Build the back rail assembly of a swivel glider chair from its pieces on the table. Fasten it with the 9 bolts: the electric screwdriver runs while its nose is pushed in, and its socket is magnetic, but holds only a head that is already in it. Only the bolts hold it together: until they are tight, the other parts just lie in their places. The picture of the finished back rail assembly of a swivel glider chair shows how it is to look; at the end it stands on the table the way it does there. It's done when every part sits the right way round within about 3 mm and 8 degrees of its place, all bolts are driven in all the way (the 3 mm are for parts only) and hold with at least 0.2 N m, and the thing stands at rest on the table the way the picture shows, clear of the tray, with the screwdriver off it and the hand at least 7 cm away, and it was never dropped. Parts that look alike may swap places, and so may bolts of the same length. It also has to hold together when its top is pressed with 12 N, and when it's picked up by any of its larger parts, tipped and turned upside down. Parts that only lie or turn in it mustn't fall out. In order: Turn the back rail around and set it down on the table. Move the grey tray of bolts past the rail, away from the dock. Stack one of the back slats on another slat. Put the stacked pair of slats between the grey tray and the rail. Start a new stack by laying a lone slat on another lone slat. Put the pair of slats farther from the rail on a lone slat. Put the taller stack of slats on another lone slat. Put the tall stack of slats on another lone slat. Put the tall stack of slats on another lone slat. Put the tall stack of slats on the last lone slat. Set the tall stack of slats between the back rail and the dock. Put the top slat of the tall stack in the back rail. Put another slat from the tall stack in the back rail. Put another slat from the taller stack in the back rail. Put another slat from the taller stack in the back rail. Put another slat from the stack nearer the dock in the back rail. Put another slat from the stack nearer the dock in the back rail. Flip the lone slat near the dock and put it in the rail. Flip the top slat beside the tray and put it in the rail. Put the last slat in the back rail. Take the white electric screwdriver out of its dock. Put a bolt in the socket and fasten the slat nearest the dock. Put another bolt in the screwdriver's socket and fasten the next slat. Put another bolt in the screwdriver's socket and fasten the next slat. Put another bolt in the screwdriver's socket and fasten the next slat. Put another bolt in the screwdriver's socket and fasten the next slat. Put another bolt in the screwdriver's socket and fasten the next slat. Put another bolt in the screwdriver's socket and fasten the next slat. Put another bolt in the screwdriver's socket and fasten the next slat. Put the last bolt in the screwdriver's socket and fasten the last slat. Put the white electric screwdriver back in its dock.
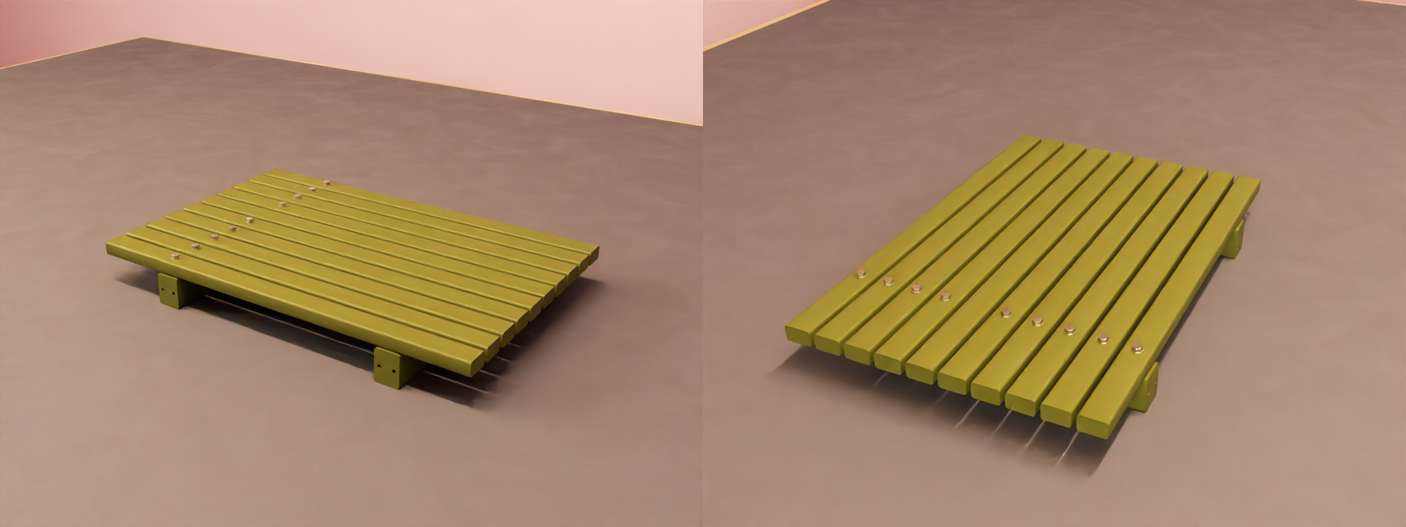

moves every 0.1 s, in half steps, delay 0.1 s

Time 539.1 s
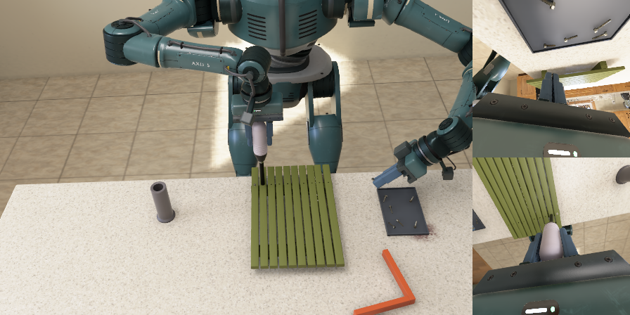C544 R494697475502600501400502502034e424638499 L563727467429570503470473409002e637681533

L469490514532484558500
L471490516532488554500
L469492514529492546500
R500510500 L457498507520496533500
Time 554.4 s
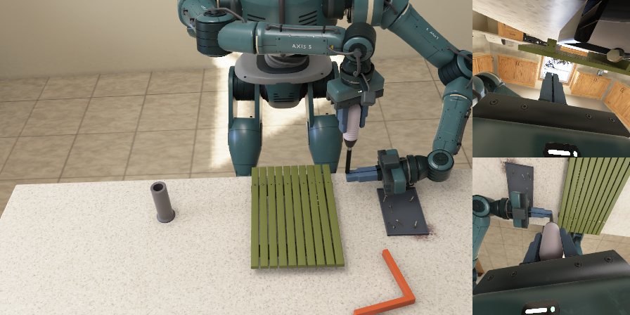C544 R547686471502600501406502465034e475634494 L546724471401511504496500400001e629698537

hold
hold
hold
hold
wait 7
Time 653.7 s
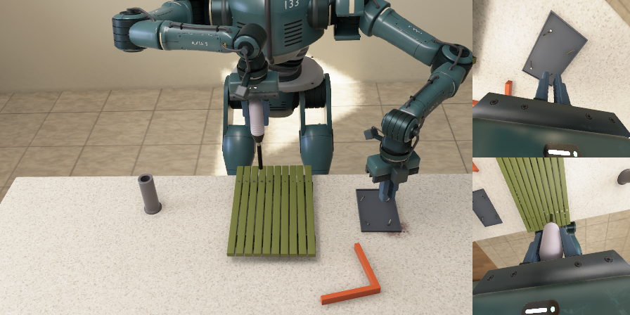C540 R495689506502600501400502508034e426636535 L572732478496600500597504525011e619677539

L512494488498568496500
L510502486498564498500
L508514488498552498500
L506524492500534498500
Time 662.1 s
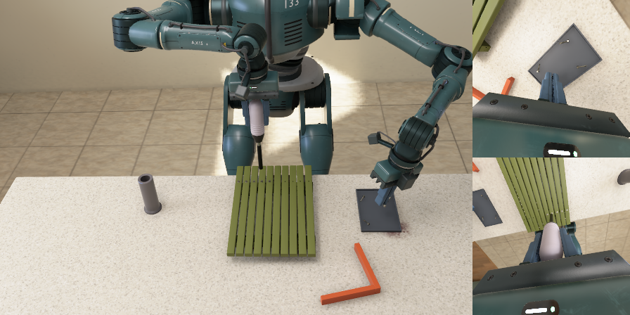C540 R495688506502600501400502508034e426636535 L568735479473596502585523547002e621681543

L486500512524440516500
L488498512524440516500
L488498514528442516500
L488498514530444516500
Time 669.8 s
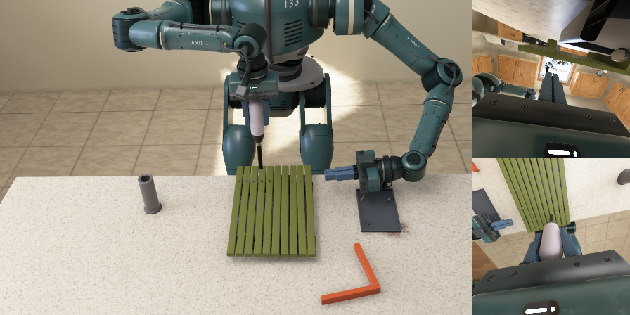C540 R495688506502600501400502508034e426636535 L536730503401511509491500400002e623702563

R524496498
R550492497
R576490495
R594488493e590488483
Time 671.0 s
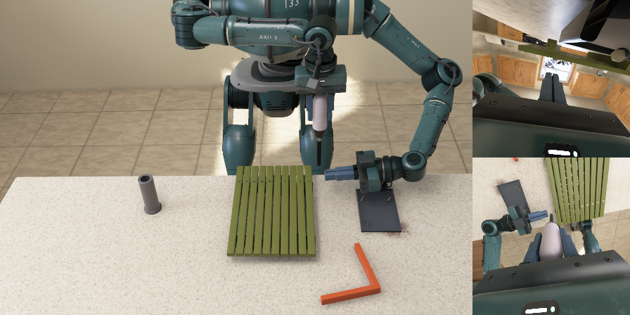C540 R532686503502600501400502508034e463636531 L536730503401511509491500400002e623702563

hold
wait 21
R504500500
R512504498
R518508498
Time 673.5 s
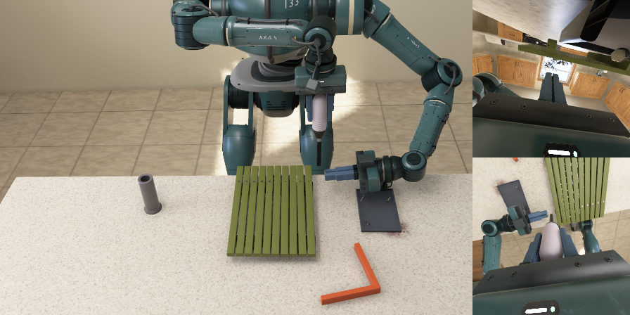C540 R532686503502600501400502508034e463636531 L536730503401511509491500400002e623702563

R520510498e520500504
R516510498
R506508498
R502508500
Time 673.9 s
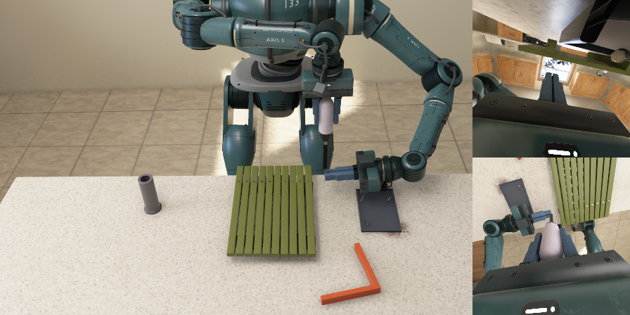C540 R536688503502600500400502508034e467637531 L536730503401511509491500400002e623702563

R500506500
hold
R500502500
hold
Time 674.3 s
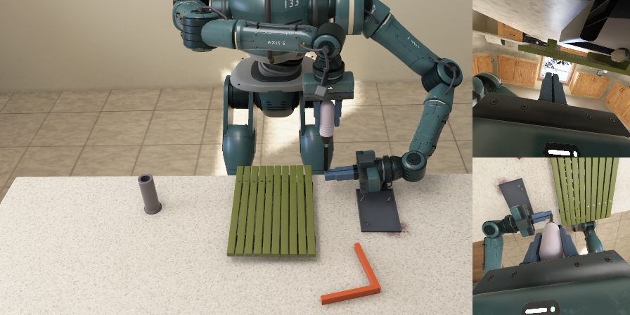C540 R536690503502600500400502508034e467637531 L536730503401511509491500400002e623702563

R500500500
R500500500500494500500
R500500500500480500500
R502500500500468500500
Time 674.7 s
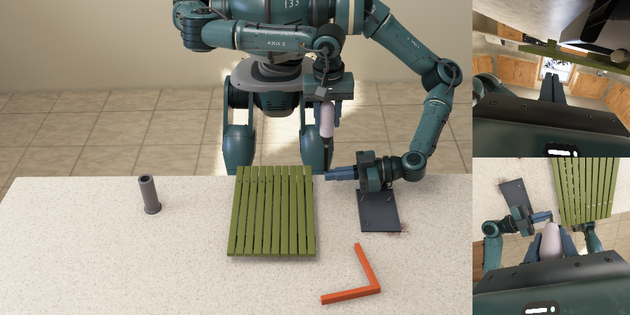C540 R536690502502600501400502507034e467638531 L536730503401511509491500400002e623702563

R502500500500464500500
R502500502500464500500
R500500504500464500500
R498500504500464500500
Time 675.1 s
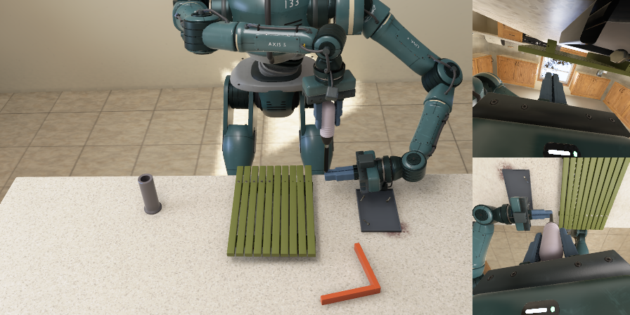C540 R537690502502600501402502480034e467639531 L536730503401511509491500400002e623702563

R496500502500464500500e494498500 L500498500500500502500
R496500500500464500500
R500500498500464500500
R502500498500486500500
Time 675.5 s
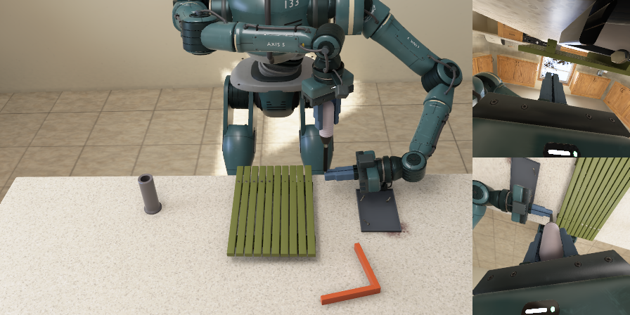C540 R537690503502600501410502457034e466639530 L536730503401511509491500400002e623702563

R502498498500536500500
R502498500500574500500e504490502
R502498500500590500500
R500498500500592500500
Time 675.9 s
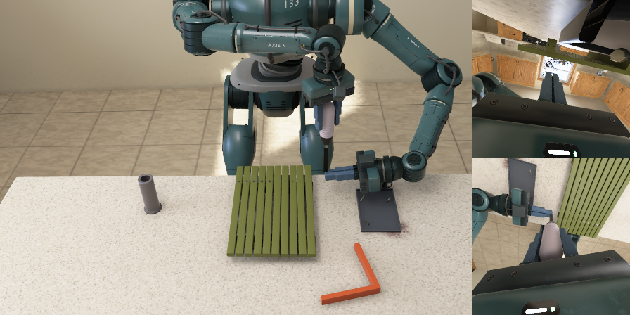C540 R537691502502600501404502473034e467639531 L536730503401511509491500400001e623702563

R500498500500590498500e498488504
R498498500498590498500
R500496500498590500500
R500496498500562500500
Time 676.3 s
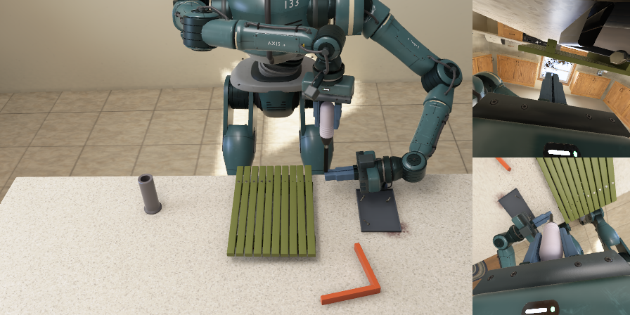C540 R536691503502600500409502541034e467637531 L536730503401511509491500400001e623702563

R500498500500492498500e500496500
R500500500498432498500
R500500502498410500500
R500500500498408500500
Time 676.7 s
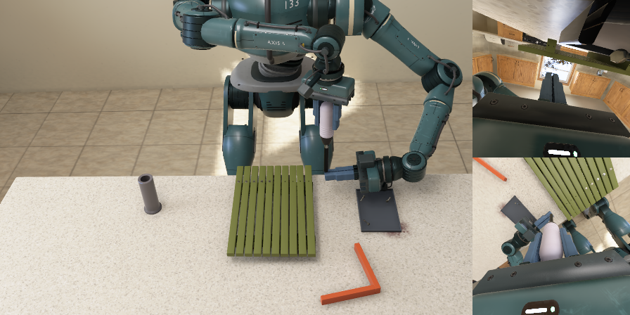C540 R536691503502600500413502550034e467637531 L536730503401511509491500400001e623702563

R500498500500404500500e500508496
R500498498500416500500
R500498500500456500500
hold
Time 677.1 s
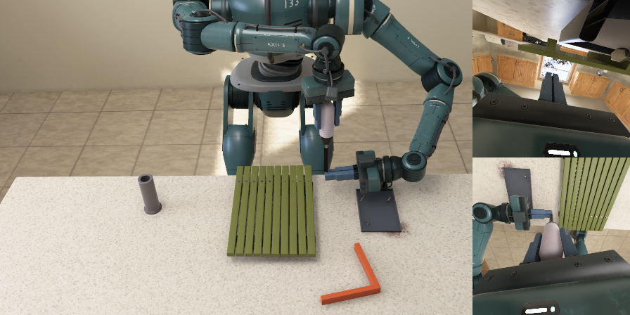C540 R537691502502600501403502475034e467639530 L536730503401511509491500400002e623702563

hold
hold
hold
hold
hold
hold
hold
hold
hold
hold
hold
R500496500
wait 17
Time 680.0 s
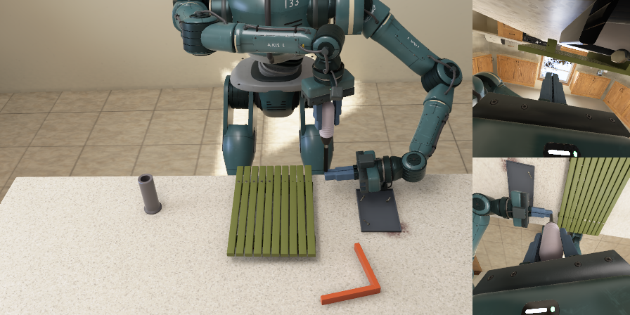C540 R537691502502600501405502470034e467640530 L536730503401511509491500400001e623702563

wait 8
R500500500 L500500500500500500514
L500502500500500500511
hold
hold
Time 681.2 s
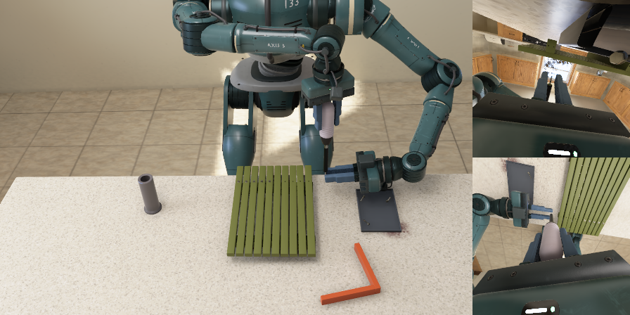C540 R537691502502600501405502470034e467640530 L536730503401511509491500400012e623702563

hold
L510498500
L524496498498502498500e504500510
R496498502 L534498496486504492500
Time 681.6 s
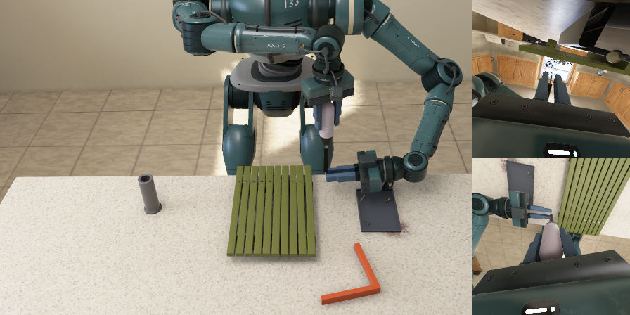C540 R537691502502600501405502470034e467640530 L537730503401511509491500400012e623702563

R488498502500502500500 L538500495472504484500
R466498504500510500500 L530498490458508477500
R440496505500522500500e438488497 L518500490450512471500
R418498507500534500500 L512500490446516469500
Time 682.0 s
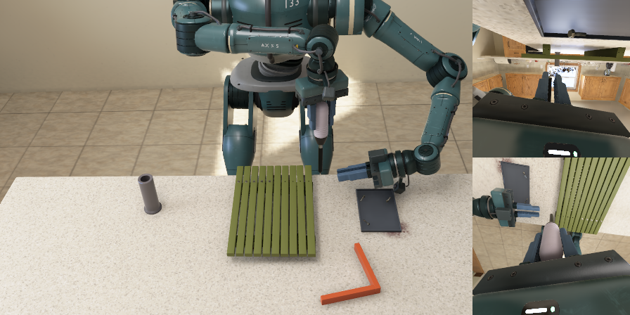C540 R531691503502600501403502475034e463639530 L545730502404527509484477404012e626698565

R406502511500542500500 L512500490446520467500
R418506511502538500500 L512500490450524467500
R438512507502530500500e442496507 L512500490450528467500
R468512504500516502500 L514500490452532469500
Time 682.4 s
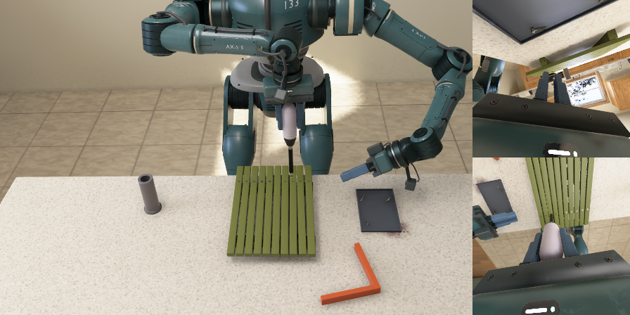C540 R513692505503600500400503503034e444638530 L547730500416553508460449424012e629693562

R490508502 L516500490456534467500
R500506502 L516500490458536467500
L514500490458538467500
R500502500 L516500490462540467500
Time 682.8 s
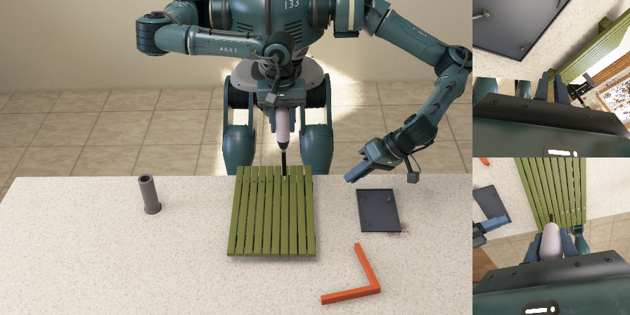C540 R510694505502600500400502508034e440638531 L550730499431572507434441453012e629689558

L516498490466542468500
L514496490470546468500
L516496492472546466500
L516496490474548466500
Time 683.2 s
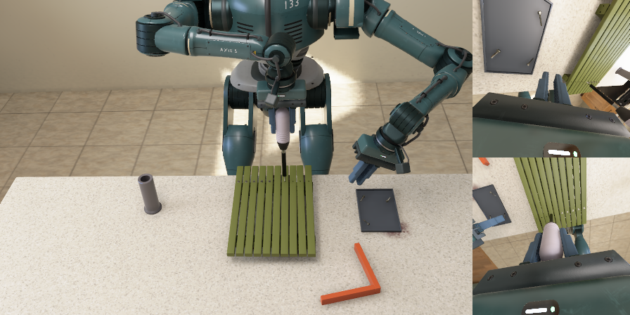C540 R510695505502600500400502508034e440638531 L554731497457590504410457499012e626687553

L516498490480550466500
L514504490484546470500
L512512492488542474500
L508520494492530480500
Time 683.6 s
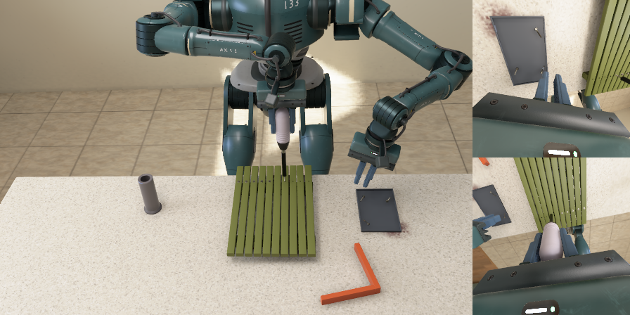C540 R510695505502600500400502508034e440638531 L558731494481598502409482538012e622686546

L506526496496514490500
L502522500e498498500
hold
hold
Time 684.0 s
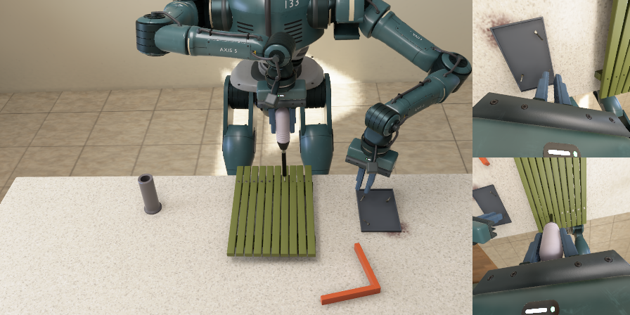C540 R510695505502600500400502508034e440638531 L560736494488599501413489548012e620686544

R500500500
hold
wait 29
L502504502500502500500
R502500506 L504518504500510500500
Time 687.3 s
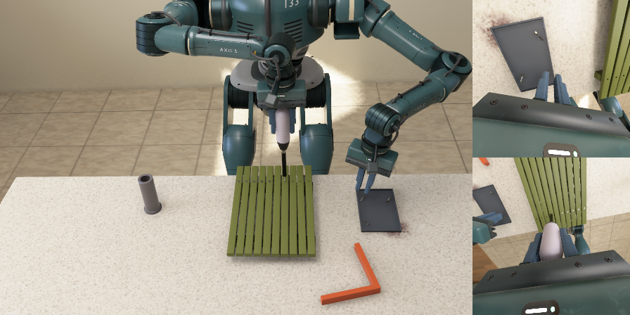C540 R510695505502600500400502508034e440638531 L559736494488599501413489548012e620686544

R502502510 L504532506500518500500
R502504510 L504538506500520500500
R500504506 L504536506500516500500
R500504504 L502526506500510500500
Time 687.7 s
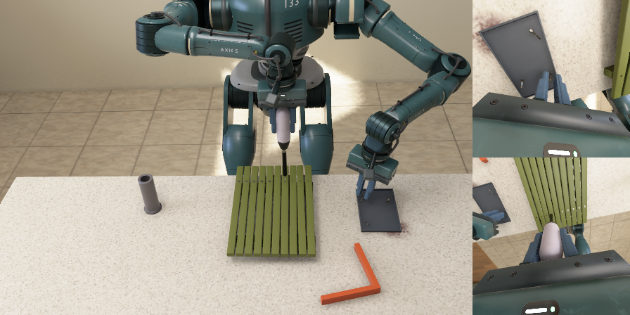C540 R511696507502600500400502508034e440638530 L561743495488599503419489558012e620687545

R500502502 L500512502
L500506500
R500502500 L500506500
hold
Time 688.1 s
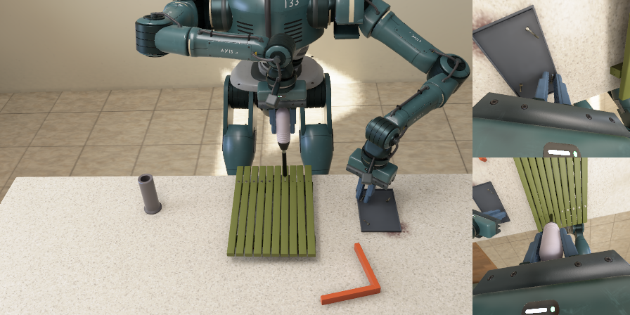C540 R511697507502600500400502508034e439638530 L561746495488599503421489560012e620688546

L498504500
hold
L500502500
hold
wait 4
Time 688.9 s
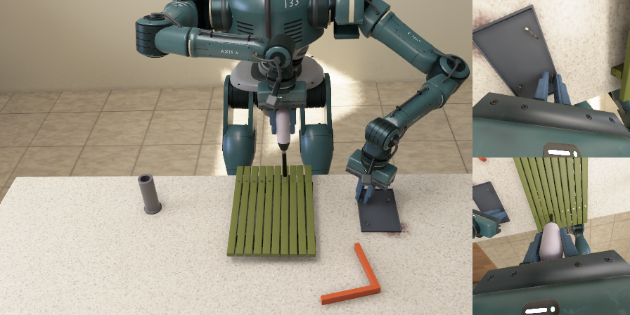C540 R511697507502600500400502508034e440638530 L561746495488599503421489560012e620689546

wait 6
R500504502
R500508502
R500506502
hold
hold
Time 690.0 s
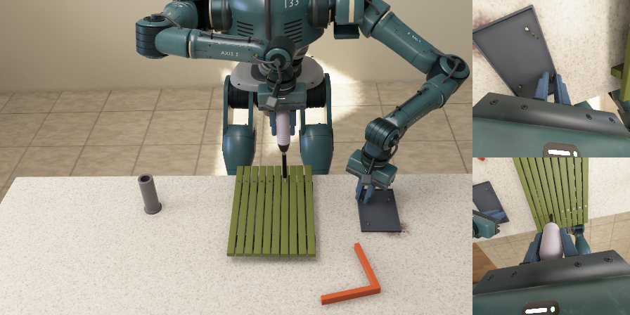C540 R511698508502600500400502508034e439639530 L561746495488599503421489560012e620689546

hold
hold
hold
hold
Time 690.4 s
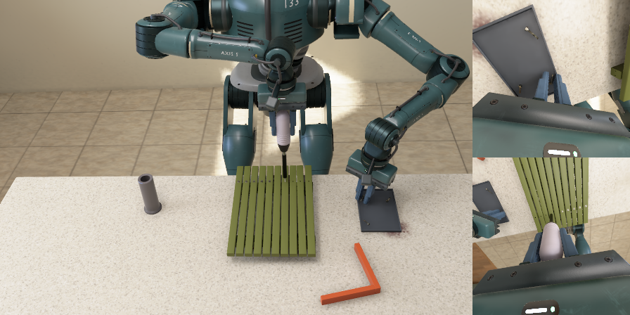C540 R511698508502600500400502508034e439639530 L561746495488599503421489560012e620689546

hold
hold
L500502500500500500488
R500500498
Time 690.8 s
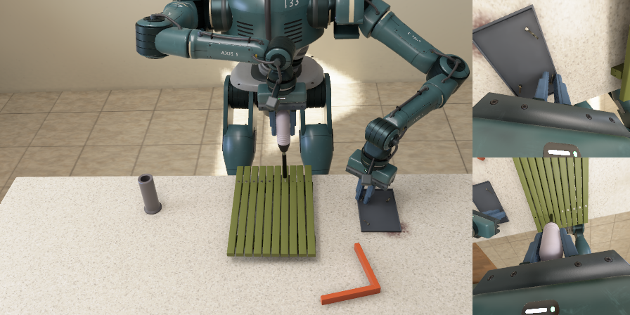C540 R511698508502600500400502508034e439639530 L561746495488599503421489560012e620689546

R500502498
R500504498
R500504498
R500502498 L502500500
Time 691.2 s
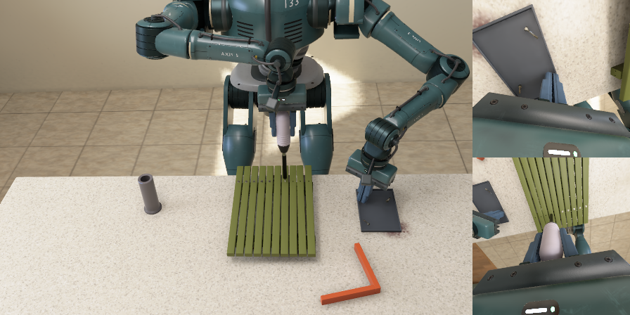C540 R511699508502600500400502508034e439639530 L560746495488599503421489560002e620689546

R500502498 L504498500500500496500
L506496500498500492500
R500502500 L508496500496500488500
R500502500 L512498500496500484500
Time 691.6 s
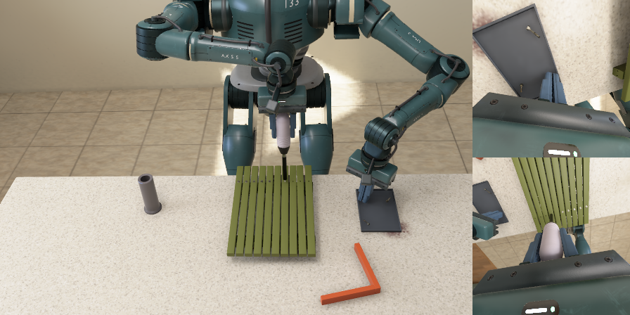C540 R511700507502600501400502508034e439640530 L561746495491600502421491560002e620689546

R500504500 L512502500496500484500
R500506500
R500510500 L502502500498500496500
R500512500
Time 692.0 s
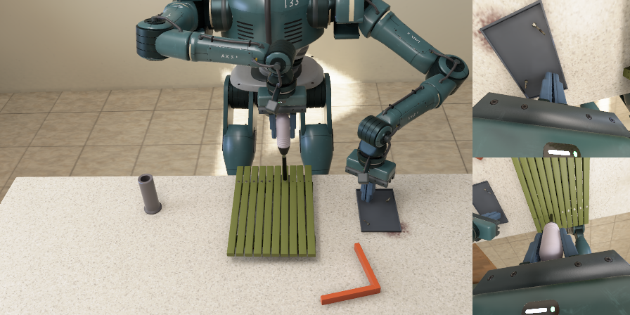C540 R511700507502600500400502508034e439640530 L564746496501600500420501560002e619688544

R500512500 L500500500500500500514
R500510500 L500500498502500500507
R500510498
hold
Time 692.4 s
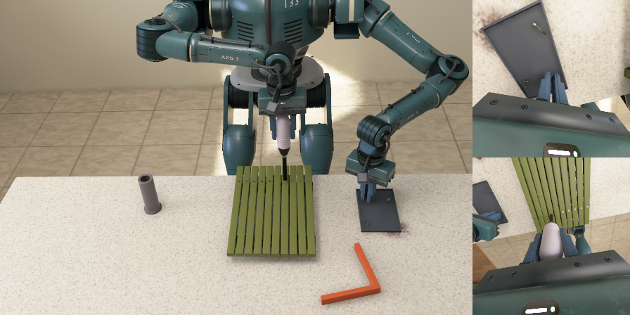C540 R511701508502600500400502508034e439641530 L564746495502600499420502560007e619688544

L500502500
R500510500 L498504500
L498506500
L500506500
